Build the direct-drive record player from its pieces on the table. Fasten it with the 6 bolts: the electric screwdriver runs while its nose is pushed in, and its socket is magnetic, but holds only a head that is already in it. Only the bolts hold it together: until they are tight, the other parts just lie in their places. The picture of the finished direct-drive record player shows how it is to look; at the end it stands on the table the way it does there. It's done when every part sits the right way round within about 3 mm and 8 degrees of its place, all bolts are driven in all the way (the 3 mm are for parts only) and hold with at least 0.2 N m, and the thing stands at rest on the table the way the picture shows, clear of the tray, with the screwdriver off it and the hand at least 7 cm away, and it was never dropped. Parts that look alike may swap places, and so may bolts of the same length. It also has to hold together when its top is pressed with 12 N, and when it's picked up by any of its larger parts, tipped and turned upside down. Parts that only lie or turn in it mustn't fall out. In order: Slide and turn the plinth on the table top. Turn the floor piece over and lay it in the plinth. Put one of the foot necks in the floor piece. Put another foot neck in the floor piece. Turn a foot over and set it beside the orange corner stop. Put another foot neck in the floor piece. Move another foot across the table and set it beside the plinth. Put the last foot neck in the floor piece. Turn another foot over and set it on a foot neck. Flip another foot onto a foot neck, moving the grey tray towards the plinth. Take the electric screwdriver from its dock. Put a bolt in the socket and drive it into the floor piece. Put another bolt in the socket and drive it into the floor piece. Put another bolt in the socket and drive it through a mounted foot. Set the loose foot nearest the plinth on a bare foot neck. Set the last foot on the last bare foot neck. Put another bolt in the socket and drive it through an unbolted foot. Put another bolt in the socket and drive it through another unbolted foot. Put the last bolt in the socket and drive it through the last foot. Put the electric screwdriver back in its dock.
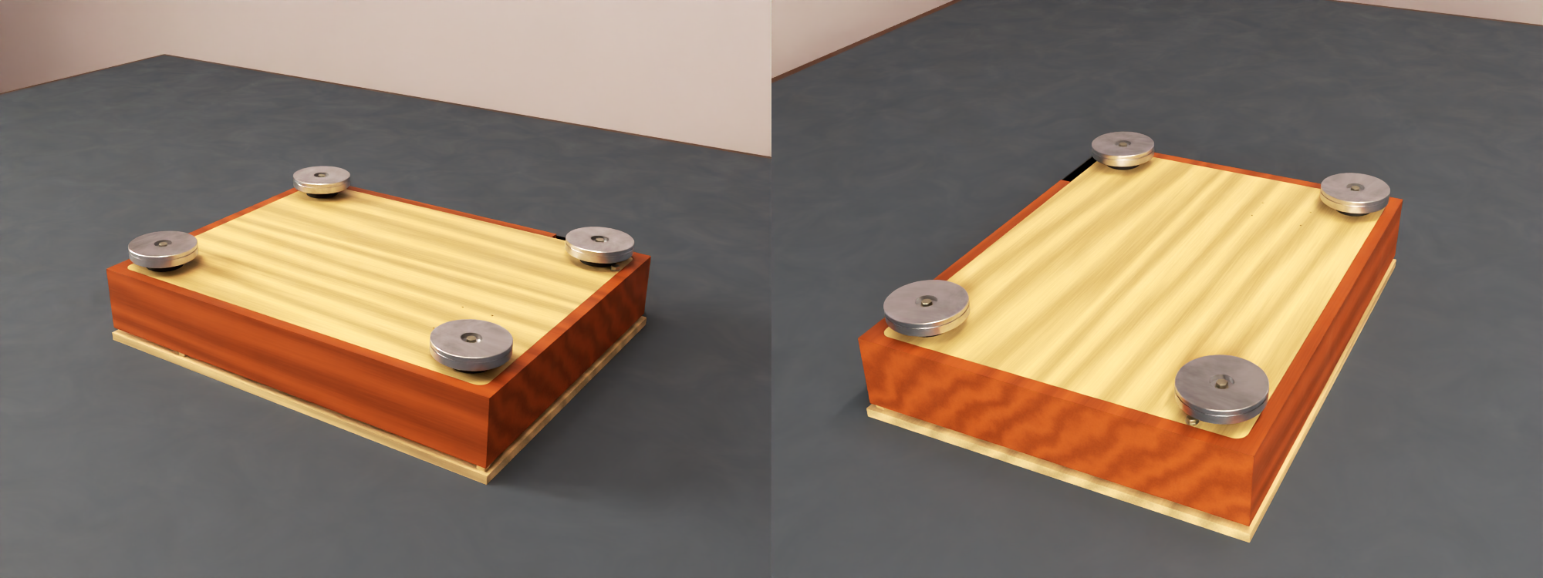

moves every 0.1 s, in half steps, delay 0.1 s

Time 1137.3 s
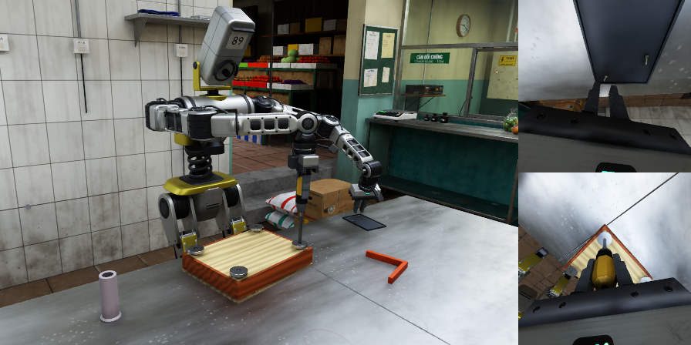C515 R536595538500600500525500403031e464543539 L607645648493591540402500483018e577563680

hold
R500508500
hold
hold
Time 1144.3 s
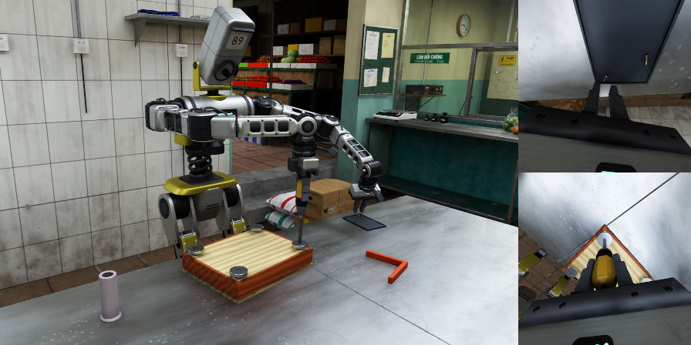C515 R536597538500600500526500403031e464544539 L607645648493591540402500483018e577563680

hold
hold
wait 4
R503504501
R503496501
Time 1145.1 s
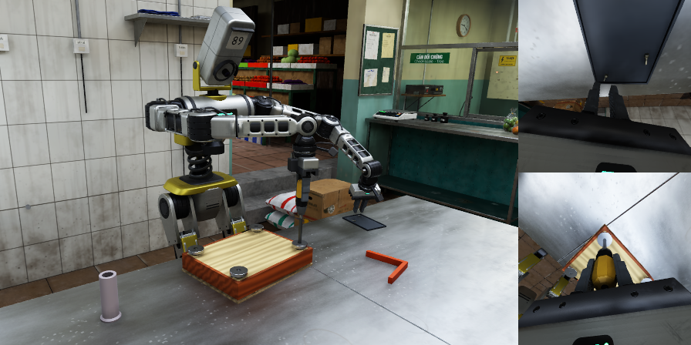C515 R536597538500600500525500403031e464544539 L607645648493591540402500483018e577563680

R501484502
R501472502
R501456502
R500456500
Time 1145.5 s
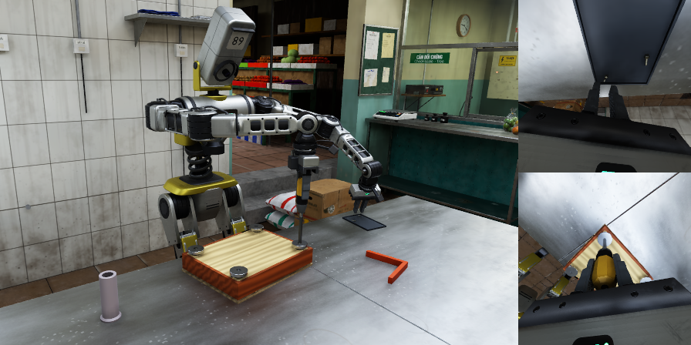C515 R536593538501600500525500403031e464542539 L607645648493591540402500483018e577563680

R500464500
R500478500
hold
hold
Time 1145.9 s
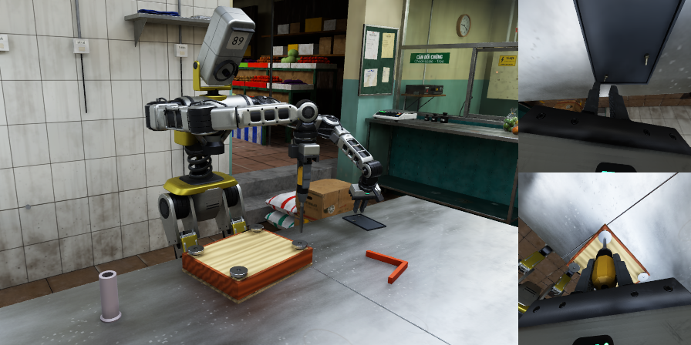C515 R536587538500600500525500403031e464539540 L607645648493591540402500483018e577563680

hold
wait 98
L500502500500502500492
L503508498500506500500
L505514497500510500500
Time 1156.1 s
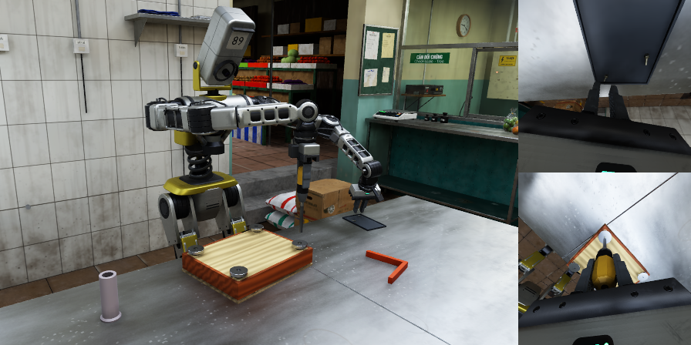C515 R536587538501600500525500403031e464539540 L608645648493591541401500484009e577563680

L503516498500508500500
L502514499
hold
L500502500
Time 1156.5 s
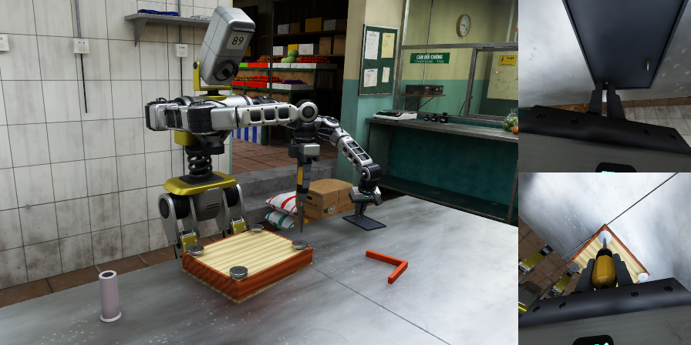C515 R536587538501600500525500403031e464539540 L608648647495591541401500488009e576564678

L500500500499500498491
hold
L500500500500500500500
hold
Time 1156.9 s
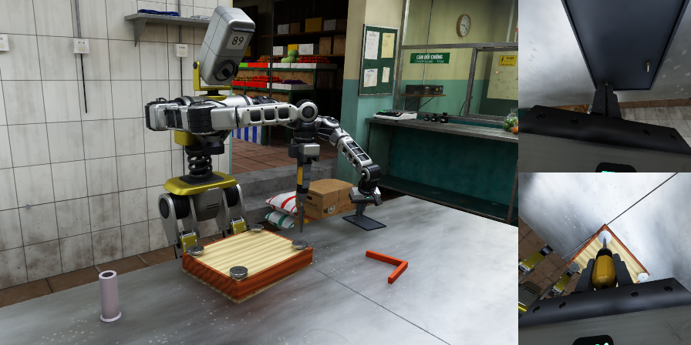C515 R536587538501600500525500403031e464539540 L608648647496591541401500488002e576564679

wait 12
L499498498
L498490494
L498486487
L495490479
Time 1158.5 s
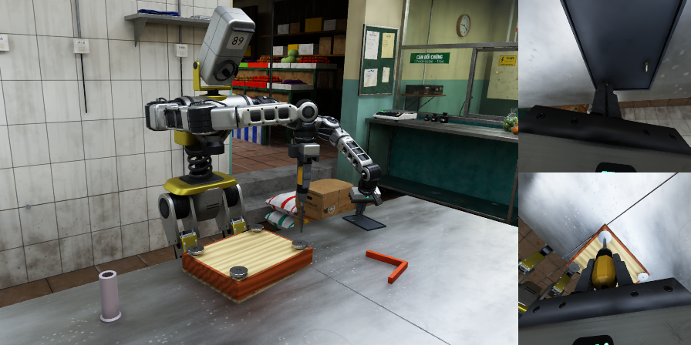C515 R536587538500600500525500403031e464539540 L608647646496591541401500488002e577564678

L494498473
L497500473
L497504478
L497508488
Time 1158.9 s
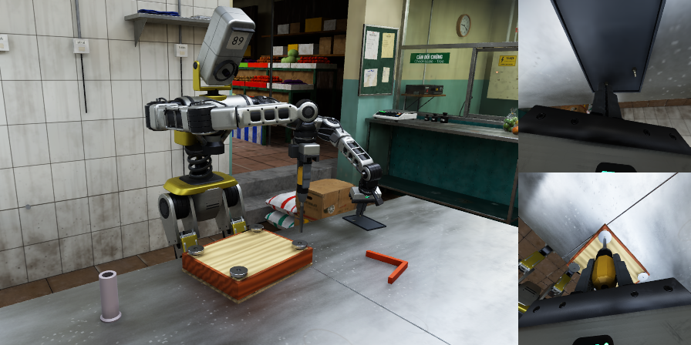C515 R536587538500600500525500403031e464539540 L607646641495591541401500488002e577565674

L498510497500500500514
L500506500500500500510
hold
hold
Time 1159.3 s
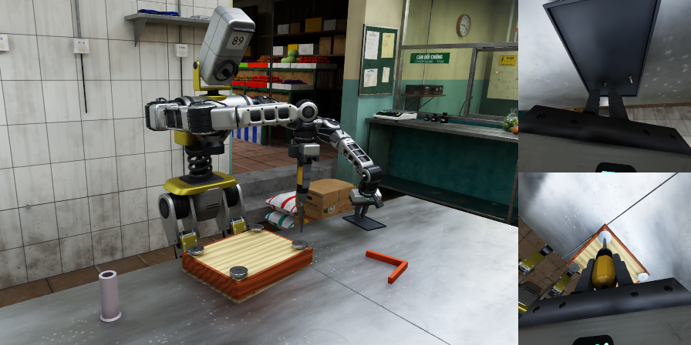C515 R536587538500600500525500403031e464539540 L607648640495591541401500488012e577565673

L500498500490500499503
L500494500469500497500
L501490502452500494503
L500486500445500494500
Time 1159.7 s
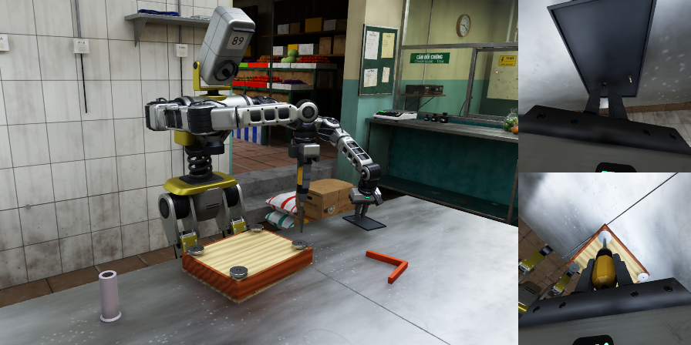C515 R536587538500600500525500403031e464539540 L607647640497596526401500488018e576562685

L499486498453500495500
L499492498474500498500
L501498497
hold
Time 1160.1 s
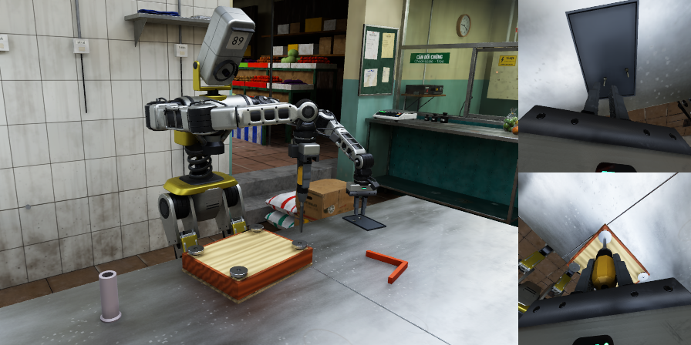C515 R536587538501600500525500403031e464539540 L607645639500600500401500488018e574558695

hold
hold
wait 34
L498500501500500500494
L498508501500492500500
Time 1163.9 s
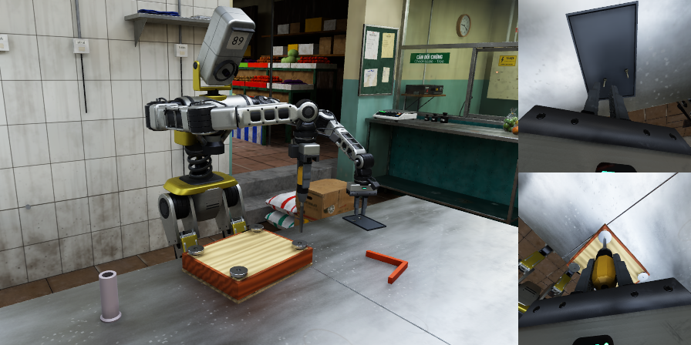C515 R536587538500600500525500403031e464539540 L607645639500600500401500488018e574558695

L499520503500484500500
L499524503500486500500
L498518501
L500510500
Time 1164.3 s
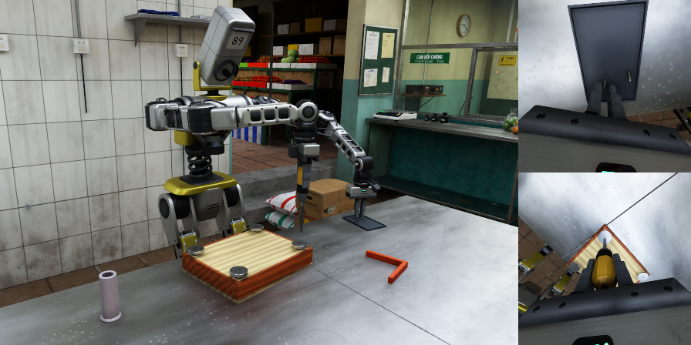C515 R536587538500600500525500403031e464539540 L607649640500600500402500480012e574560694

hold
L501504502
L501504502500500500489
hold
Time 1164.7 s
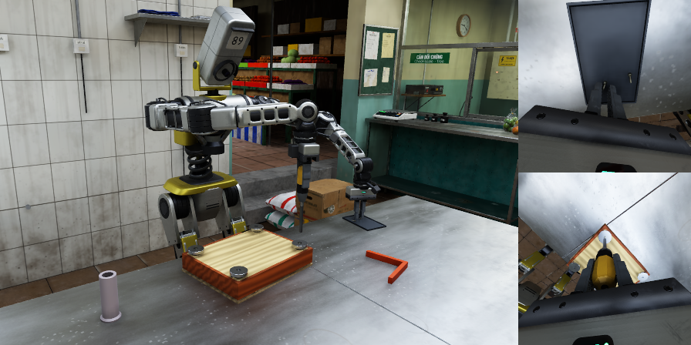C515 R536587538501600500525500403031e464539540 L607649640500600500402500480009e574560694

hold
hold
hold
hold
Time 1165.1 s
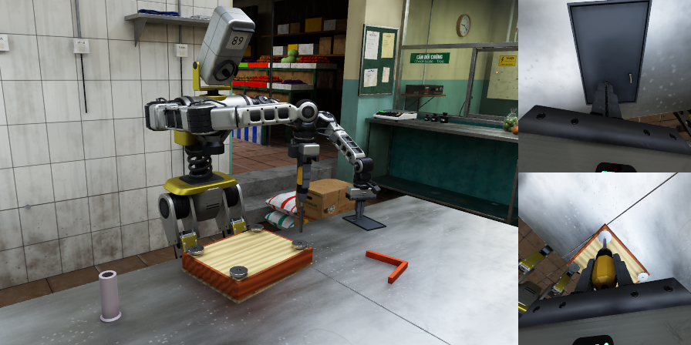C515 R536587538501600500525500403031e464539540 L607649640500600500402500480002e574560694

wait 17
R497496507500502500500 L497498499
R491484530500510500500 L492472491
R480472557500520500500 L484446480500506500500
R469462576500528500500 L464442464499526498500
R465460584501530502500 L445456448497546499500
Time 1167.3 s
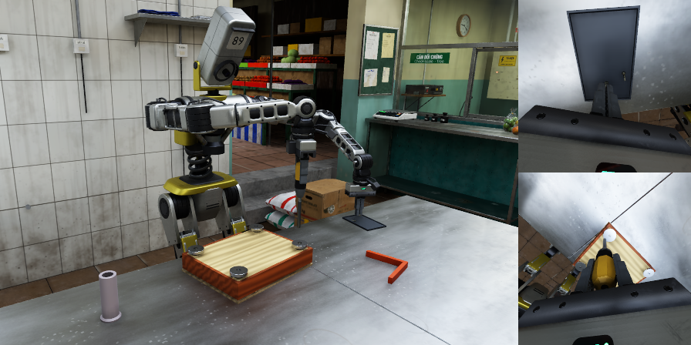C515 R533583547501600500514500401031e461537538 L604642637500600500401500484002e574557695

R469460579501528502500 L435470435493556500500e507492486
R472466569501526502500 L427478428488560503500
R480474552501520502500 L425480425482558505500
R487484535500512500500 L424482423478554507500
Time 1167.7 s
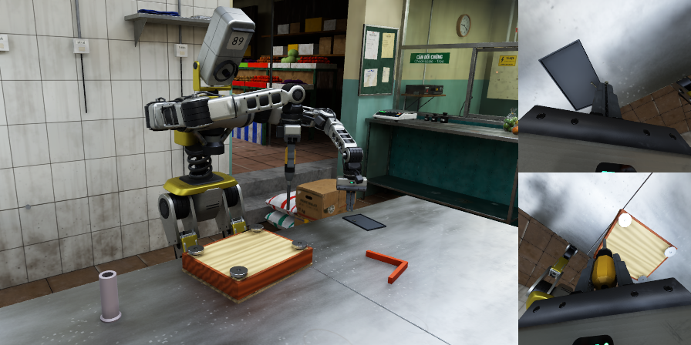C515 R526575563500600500494500400031e460533538 L589635622498600493404500526002e575557692

R495492518 L421484423475548512500
L419486422472546516500
L417484423468542521500
L417482423467536527500
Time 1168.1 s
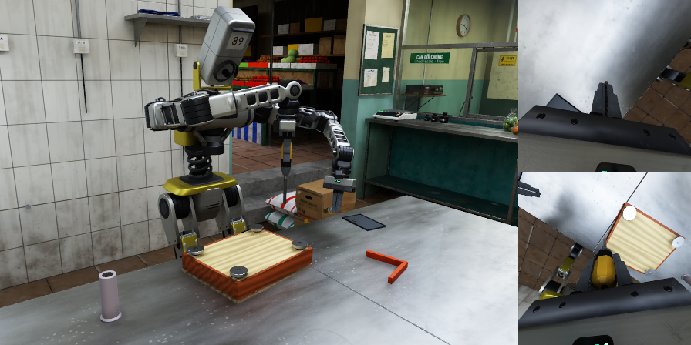C515 R525574566500600500490500400031e460533538 L572632605483596477420500560002e576560687

L415482424465532533500
L414480423464528539500
L414476423461524543500
L415474424460520548500
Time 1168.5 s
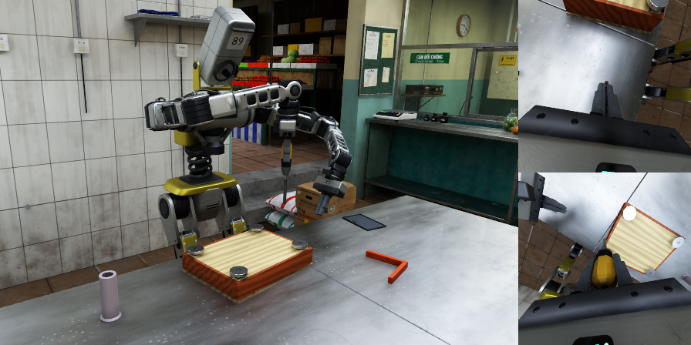C515 R525574566500600500490500400031e460533538 L553628589452579461436499577002e575568679

L418472428460516551500e481560455
L423472432461512553500
L433474437464508553500
L444476446468504548500
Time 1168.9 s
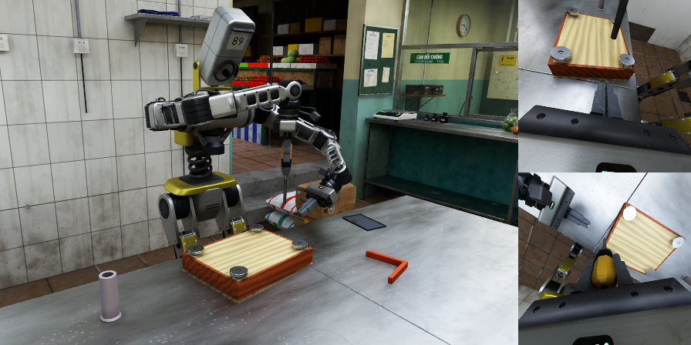C515 R525574566500600500490500400031e460533538 L535622573423541450446500584002e569583668

L459480460474502537500
L473488475483500526500
L487494487
L497498495498500504500
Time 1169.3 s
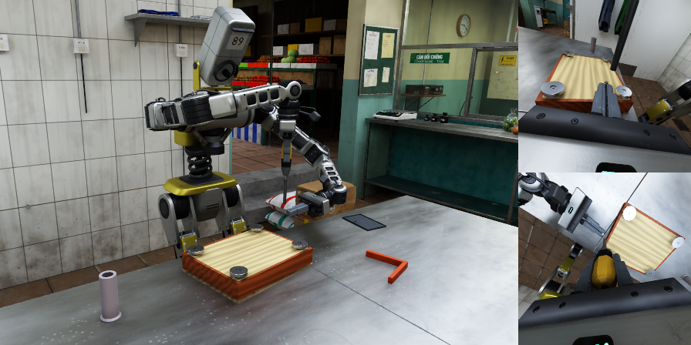C515 R525574566500600500490500400031e460533538 L527618565416512447447500585002e563591663

hold
hold
hold
hold
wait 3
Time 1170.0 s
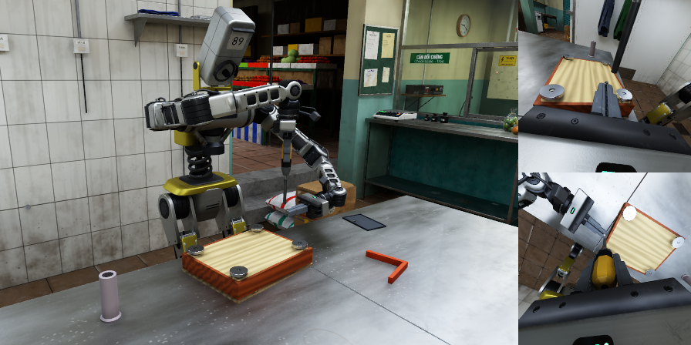C515 R525574566500600500490500400031e460533538 L527618565416511447447500585002e563591662

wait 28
R503504498
R508512497
R509516496
R511512495
R508506497
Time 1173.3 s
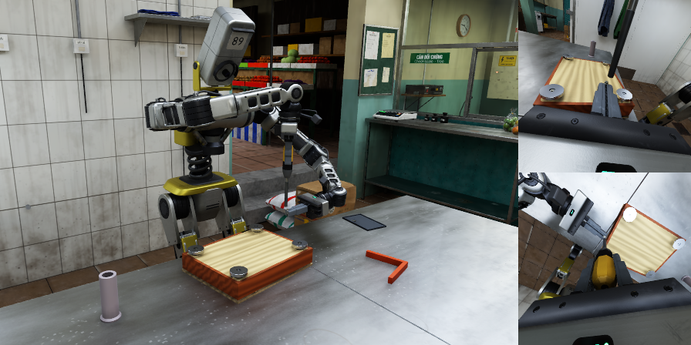C515 R527577565500600500491500400031e462534539 L527618565416511447447500585002e563591662

hold
hold
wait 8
R500500500
hold
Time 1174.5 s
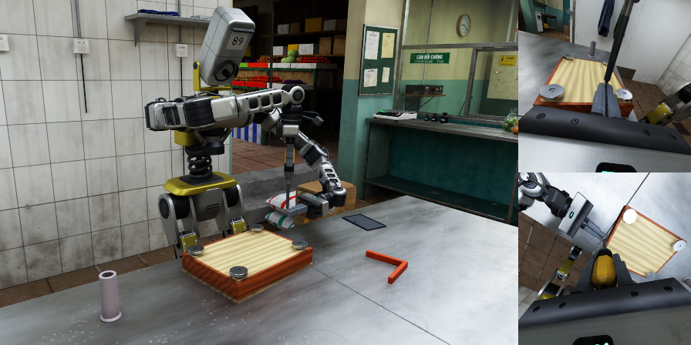C515 R528578565500600500490500400031e462535539 L527618565416511447447500585002e563591662

R501502502
R501502502
R500504500
R500506500
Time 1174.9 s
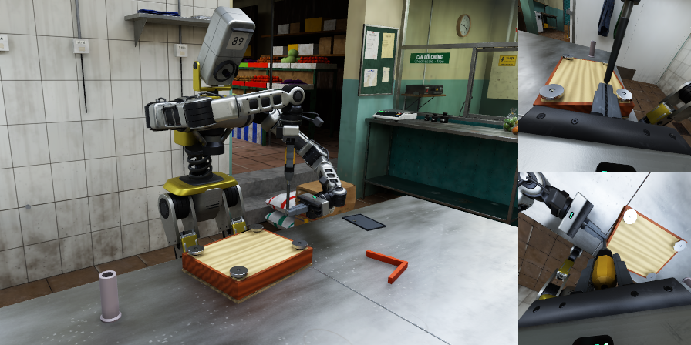C515 R528578565500600500490500400031e462535539 L527618565416511447447500585002e563591662

R500508500
R500508500
R500510500500500500500 L500494500
R500510500
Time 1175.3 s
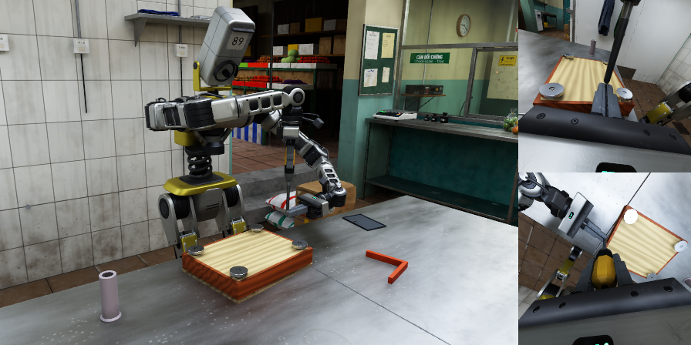C515 R528579565500600500490500400031e462536539 L527619565416512447447499585002e563591662

hold
R499508498 L500492500498500501500
hold
L500496500
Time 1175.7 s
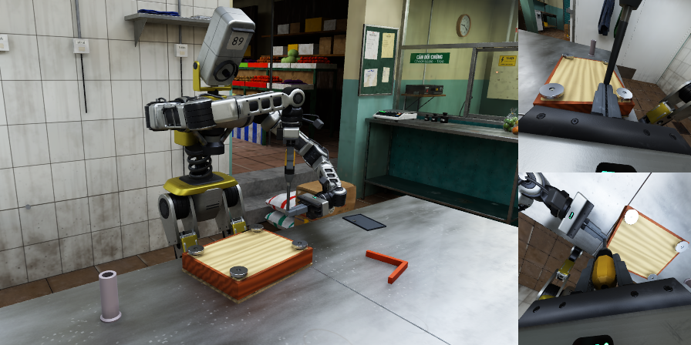C515 R528580565500600501491501400031e462536539 L527619565416512447447500585002e563591663

R499504498
R500500500
R500496500
hold
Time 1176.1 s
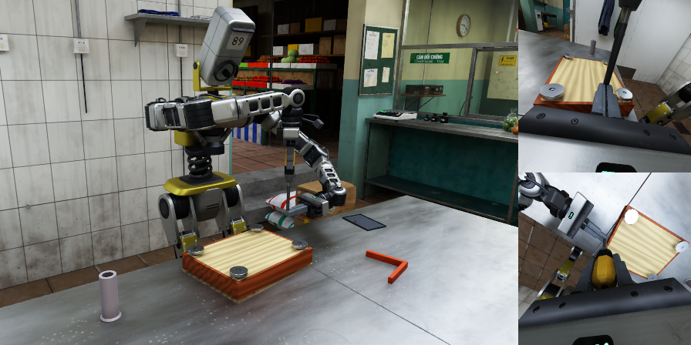C515 R528579565500600501490501400031e462536539 L527618565416512447447500585001e563591662

hold
hold
hold
hold
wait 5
